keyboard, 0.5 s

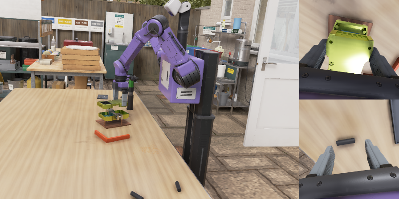R -172 497 2108, 0 100 0, -99 0 13, 66. L -141 435 1560, 0 100 -1, 57 -1 -82, 89. Base. Camera 1320, 2 25 97, 100 -7 0

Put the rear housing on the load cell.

L> d4 f25 w4 x10
